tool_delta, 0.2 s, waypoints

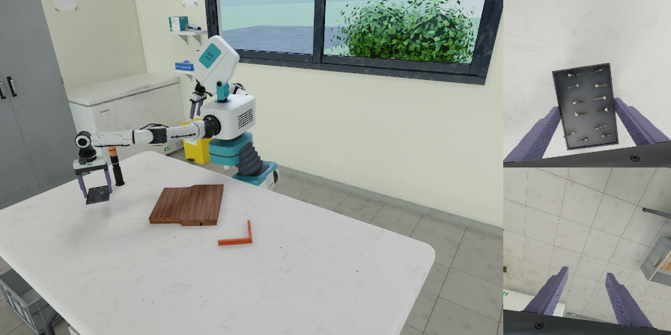R -419 732 2359, -30 94 16, -47 0 -88, 66. L -733 783 1417, 1 100 -1, -95 0 -30, 96. Base. Camera 875, -2 44 90, 100 4 0

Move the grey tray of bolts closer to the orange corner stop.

R500499500500500500500 L492488493500500505483 B500500500
